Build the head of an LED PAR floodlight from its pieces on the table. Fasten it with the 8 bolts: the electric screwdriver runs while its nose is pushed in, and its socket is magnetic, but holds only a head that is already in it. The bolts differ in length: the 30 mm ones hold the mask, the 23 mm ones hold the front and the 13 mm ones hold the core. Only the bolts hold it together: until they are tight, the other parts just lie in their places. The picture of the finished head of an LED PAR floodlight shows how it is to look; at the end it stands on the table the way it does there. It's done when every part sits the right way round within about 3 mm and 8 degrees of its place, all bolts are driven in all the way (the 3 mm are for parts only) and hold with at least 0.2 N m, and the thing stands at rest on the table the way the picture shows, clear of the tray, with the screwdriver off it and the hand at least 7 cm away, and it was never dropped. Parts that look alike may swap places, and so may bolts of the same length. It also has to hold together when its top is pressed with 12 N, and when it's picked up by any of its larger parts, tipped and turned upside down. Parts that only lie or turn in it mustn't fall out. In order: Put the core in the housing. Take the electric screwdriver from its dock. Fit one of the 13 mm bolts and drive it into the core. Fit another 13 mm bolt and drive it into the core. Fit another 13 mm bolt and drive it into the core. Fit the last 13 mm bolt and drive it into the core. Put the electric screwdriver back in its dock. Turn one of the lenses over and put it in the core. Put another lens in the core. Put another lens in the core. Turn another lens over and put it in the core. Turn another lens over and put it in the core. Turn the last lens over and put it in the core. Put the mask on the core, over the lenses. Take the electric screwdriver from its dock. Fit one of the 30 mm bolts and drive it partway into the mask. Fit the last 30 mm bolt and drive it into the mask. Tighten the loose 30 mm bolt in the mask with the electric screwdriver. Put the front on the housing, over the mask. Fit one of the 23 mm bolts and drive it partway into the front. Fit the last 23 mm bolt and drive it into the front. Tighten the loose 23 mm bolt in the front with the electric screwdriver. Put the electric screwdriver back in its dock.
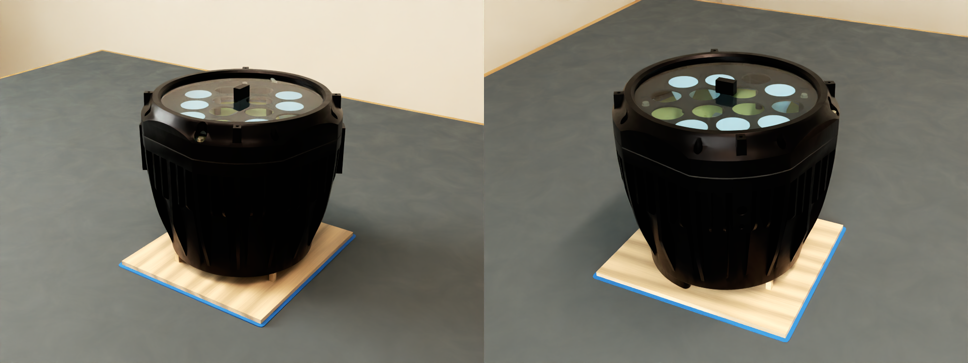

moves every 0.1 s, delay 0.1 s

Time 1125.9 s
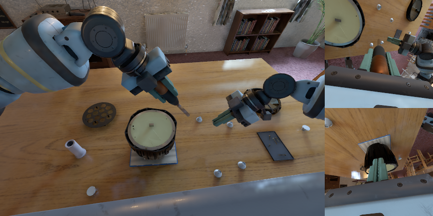C549 R546607325436577495505498400002e635550274 L505571322557582508581443510030e405549293

R462483500501496508500
R470486500501497506500
R479490500501498504500
R487495500
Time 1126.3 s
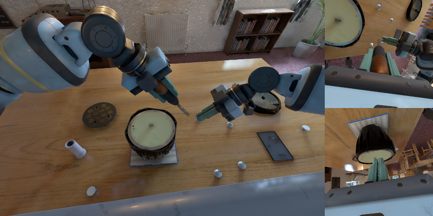C549 R530601325429570492512500401002e630551282 L505571322557582508581442510030e405549293

R493498500
R497499500
hold
hold
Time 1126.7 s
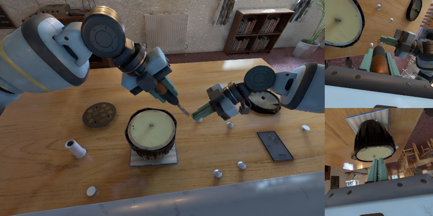C549 R528600325429570492512500401002e628551284 L505571322557582508581442510030e405549293

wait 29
R499500500e499496502
R496501499
R494500499 L500499500
R495499499
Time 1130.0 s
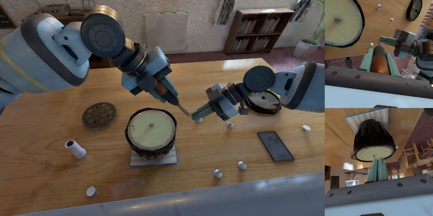C549 R526600324429570492512500401002e628550284 L505571322557582508581442510030e405549292

R497498499
R498498499
R498498500
R497499500
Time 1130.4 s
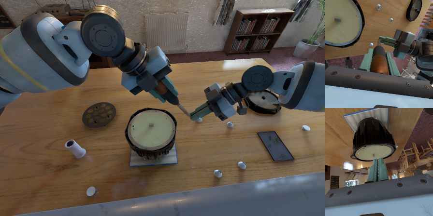C549 R525599324429570492512500401002e627550285 L505570322557582508581442510030e405549293

R498499500
hold
R501498499
hold
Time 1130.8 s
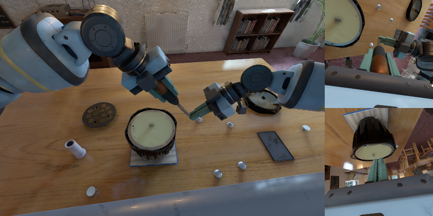C549 R524598324429570492512500401002e627549286 L505570322557582508581442510030e405549292

R501499500
R500500501
hold
R499500500
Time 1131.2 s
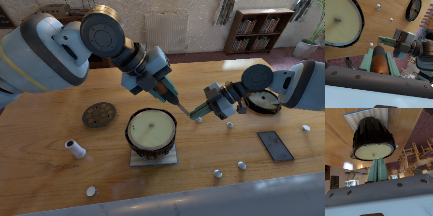C549 R525598324429570492512500401002e627549286 L505570322557582508581442510030e405549292

R498500499
hold
hold
R500499500500499500500
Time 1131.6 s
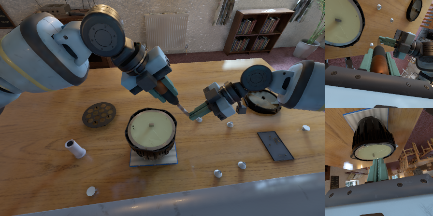C549 R524598324429570492512500401002e627549286 L505570322557582508581443510030e405549293

hold
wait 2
R499499500
R499497500
R497495500
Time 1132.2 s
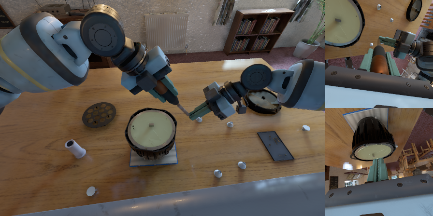C549 R524598324429570491513500401002e626549286 L505570322557582508581443510030e405549293

R495493499
R495493499
R495494499
hold
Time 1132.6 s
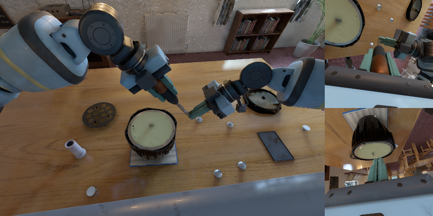C549 R523597324430571491512500401001e626549287 L505570322557582508581442510030e405548292

hold
hold
hold
R499499500 L502502500500500500500
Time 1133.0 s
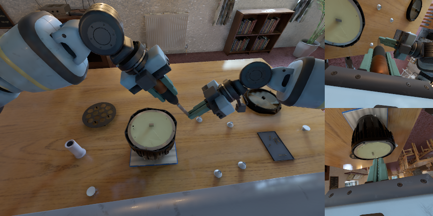C549 R523596324430570491512500401002e626549287 L505570322557582508581443510030e405548292

R501501500
R501502501
R501501501
hold
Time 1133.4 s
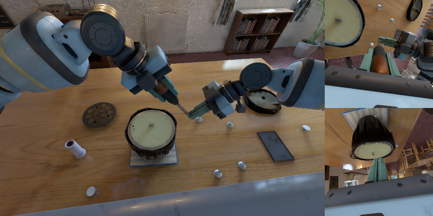C549 R523597324429570491513500401001e626549287 L505570322557582508581443510030e405548293

R500500500
hold
hold
hold
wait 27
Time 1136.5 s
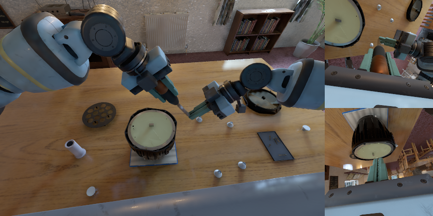C549 R524597324429570491513500401001e626549286 L505570322557582508581443510030e405549293

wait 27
R500500500500500500515
hold
hold
hold
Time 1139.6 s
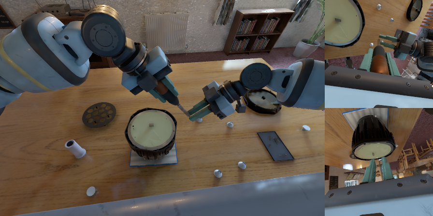C549 R524597324429570491513500401016e626549287 L505571322557582507581443510030e405549293

R501500500
R503499500
R506497501 L499500501
R512494502 L497502506500500503500
R518494502501499499500 L494505512499500508500
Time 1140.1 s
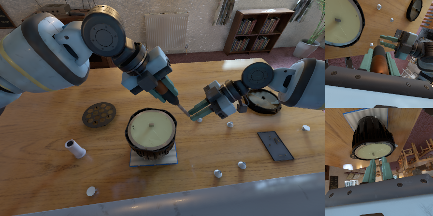C549 R525597324429570491513500401016e627549286 L505571322557582507581443510030e405549293

R526498502502498497500 L491508520498500513500
R533503501502496496500 L489512527498500517500
R539511501503494494500 L485514536498500522500
R543518500504492492500e510498485 L481515540498500525500e540478509
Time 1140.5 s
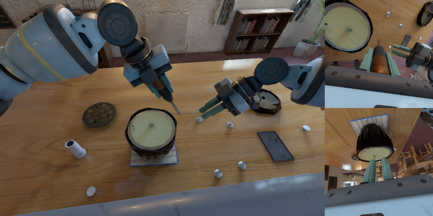C549 R536596325432573491516502401016e631548280 L501574330541591505590459511030e412544295

R546523500505491490500 L482515537498500523500
R546525500505491490500 L486514530498499519500
R546528500505490489500 L490513521499499514500
R546526501505490489500 L494509513500500509500
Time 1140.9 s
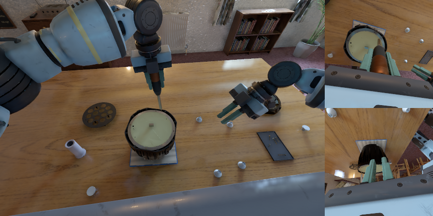C549 R555606325443582488529506404016e635549274 L494582346508600501599492512030e429538299

R546526499505491489500 L496506506
R547526499505491490500 L498504502
R548526500506490490500 L499502500
R550527501506490489500
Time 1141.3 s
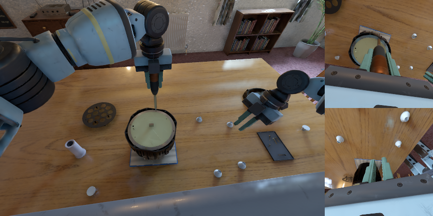C549 R576617325459590487544507410016e638550269 L492585350500600501599500512030e434538299

R551527502505490489500e504499492
R550527502505490489500
R548526502506491489500
R547526501506491490500
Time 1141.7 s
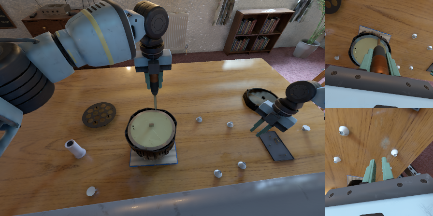C549 R598629326475596490558506419016e640550264 L492585349500600501599500512030e434538299

R546524502505491490500
R545522503505491490500
R539519502505492491500
R531515501504494493500
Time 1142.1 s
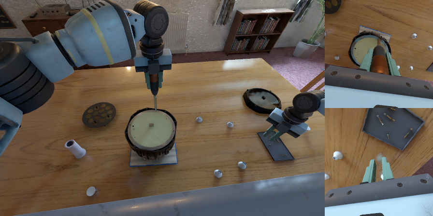C549 R619639327491599495570503428016e641552262 L492585349500600501599500512030e434538299

R522511501503496495500
R514508500502497496500
R507504500
hold
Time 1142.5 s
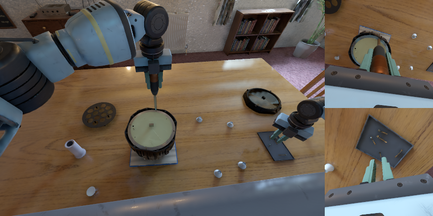C549 R629645327499600499575500434016e641553261 L492585349500600501599500512030e434538299

hold
hold
hold
hold
hold
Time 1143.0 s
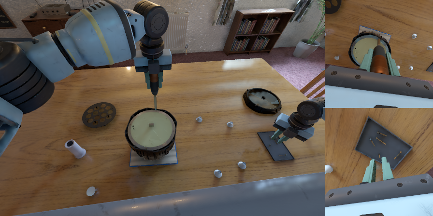C549 R630645327500600500575500434016e641553261 L492585349500600501599500512030e434538299

hold
hold
hold
hold
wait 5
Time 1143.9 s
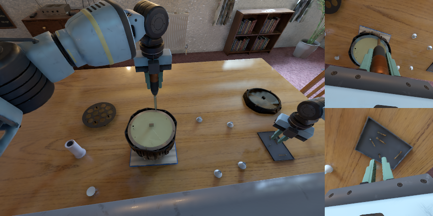C549 R630645327500600500575500434016e641553261 L492585349500600501599500512030e434538299

hold
hold
hold
hold
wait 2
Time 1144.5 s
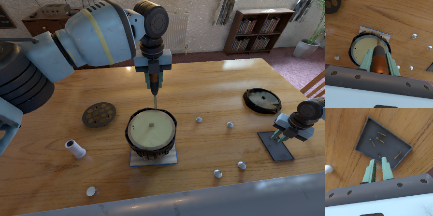C549 R630645327500600500575500434016e641553261 L492585349500600501599500512030e434538299

hold
hold
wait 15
L500500500
hold
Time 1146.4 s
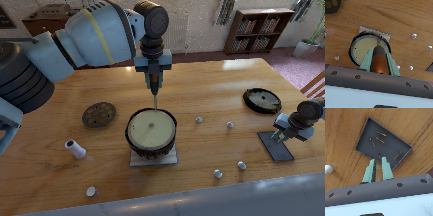C549 R630645327500600500575500434016e641553261 L492585349500600501599500512030e434538299

L500502499
L500503499
L500503500
L500502500
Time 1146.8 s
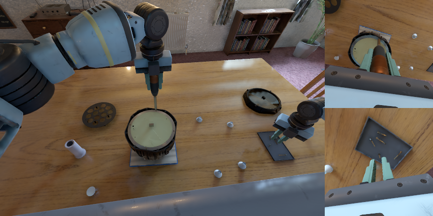C549 R630645327500600500575500434016e641553261 L492586349500600501599499512030e434539299

L500502499
L500499500
hold
L500498500
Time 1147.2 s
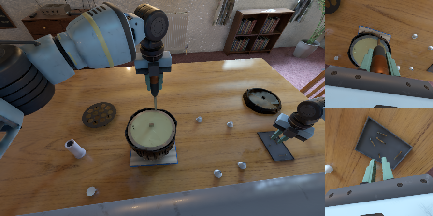C549 R630645327500600500575500434016e641553261 L492586349501600501599499512030e434539299

hold
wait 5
L499499500
hold
hold
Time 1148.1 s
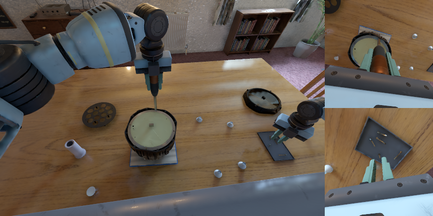C549 R630645327500600500575500434016e641553261 L492586349500600501599499512030e434539299

L500500499
L501499499
L502499500
hold
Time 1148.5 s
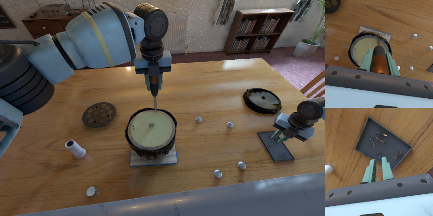C549 R630645327500600500575500434016e641553261 L492586349500600501599500512030e433539299

L500499501
L499499501
L499500500
L499501499
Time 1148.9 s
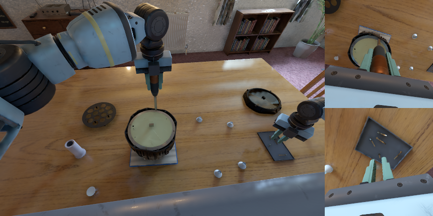C549 R630645327500600500575500434016e641553261 L492586349500600501599500512030e434539299

hold
L499502500
hold
L500499500500500500500
hold
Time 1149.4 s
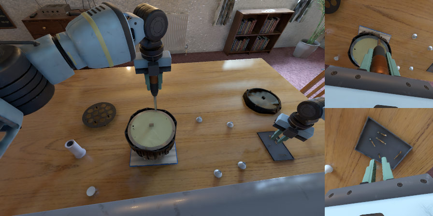C549 R630645327500600500575500434016e641553261 L492586349501600501599499512030e433539299

hold
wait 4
L499500499500500501500
hold
L501500499
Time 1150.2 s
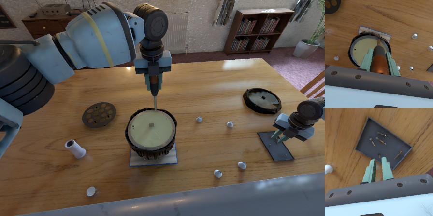C549 R630645327500600500575500434016e641553261 L492586349500600501599500512030e433539299

L502501500
L502501501
hold
L500500500
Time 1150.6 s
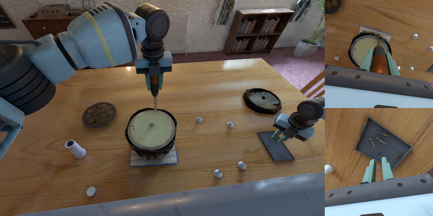C549 R630645327500600500575500434016e641553261 L493586349500600501599500512030e434539299

hold
hold
hold
hold
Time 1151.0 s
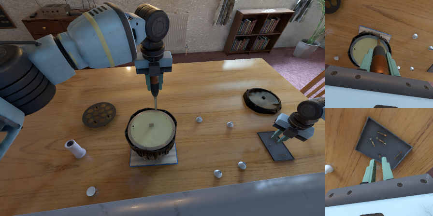C549 R630645327500600500575500434016e641553261 L493587349500600501599500512030e434539299

hold
L500500501
hold
L500501500
hold
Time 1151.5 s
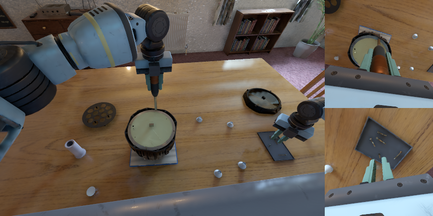C549 R630645327500600500575500434016e641553261 L493587349500600501599500512030e434540299

L499501500
hold
L500501500
L500502500
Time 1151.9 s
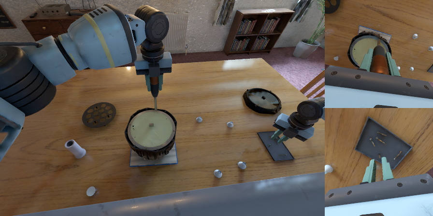C549 R630645327500600500575500434016e641553261 L492588349500600501599500512030e434540299

L500503500
hold
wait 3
L499501500
L499503500
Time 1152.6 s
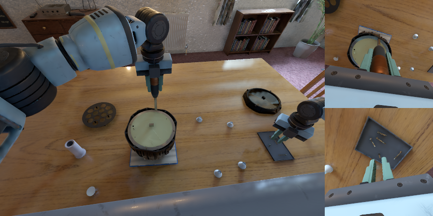C549 R630645327500600500575500434016e641553261 L492588349500600501599500512030e434540299

L499504500
L500505500
L500505500
L500505500
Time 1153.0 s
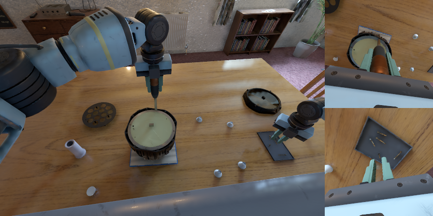C549 R630645327500600500575500434016e641553261 L492589349500600501599500512030e434541299

L499505500
L499506501
hold
hold
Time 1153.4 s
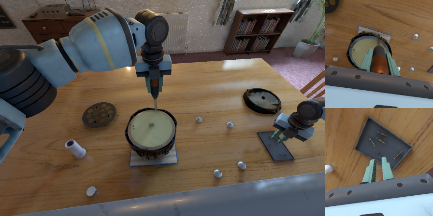C549 R630645327500600500575500434016e641553261 L492589349500600501599500512030e433541300

hold
hold
hold
L499505500
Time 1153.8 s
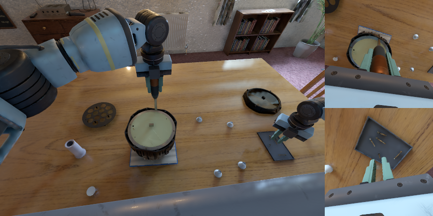C549 R630645327500600500575500434016e641553261 L492589349500600501599500513030e434541299

hold
hold
hold
hold
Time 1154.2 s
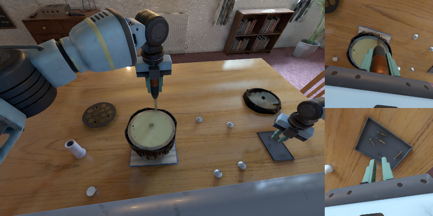C549 R630645327500600500575500434016e641553261 L492590349500600501599500513030e433541299

L499503501
L499501501
L499499500
L499498499
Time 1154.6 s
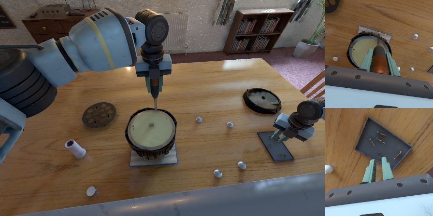C549 R630645327500600500575500434016e641553261 L492589349500600501599500513030e434541299

L499498499
L499498500
hold
hold
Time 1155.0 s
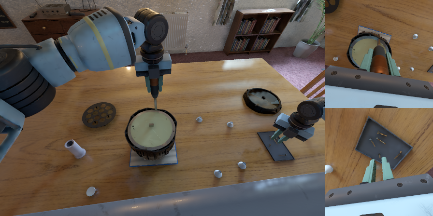C549 R630645327500600500575500434016e641553261 L492589349501600501599499512030e433541299

hold
hold
hold
L500496500
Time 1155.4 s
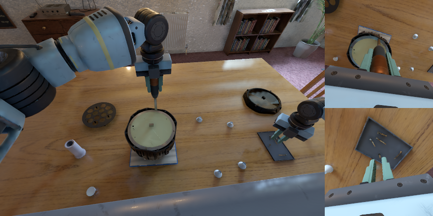C549 R630645327500600500575500434016e641553261 L492589349501600501599499512030e433541299

L499493499
hold
L500501500
L500504501
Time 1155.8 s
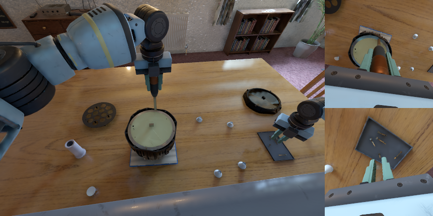C549 R630645327500600500575500434016e641553261 L492587349500600501599500512030e433540299

L500503500
hold
hold
hold
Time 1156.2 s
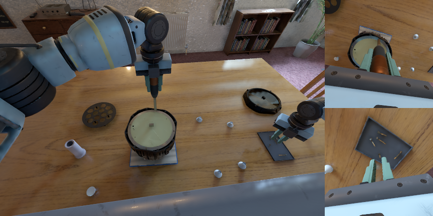C549 R630645327500600500575500434016e641553261 L492588349500600501599500512030e433541299

hold
L500500500
L501500500
L502500500
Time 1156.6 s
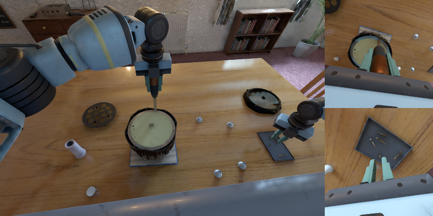C549 R630645327500600500575500434016e641553261 L492588349500600501599500512030e433541299

L503500500
L501500502
L499499502
L498499502
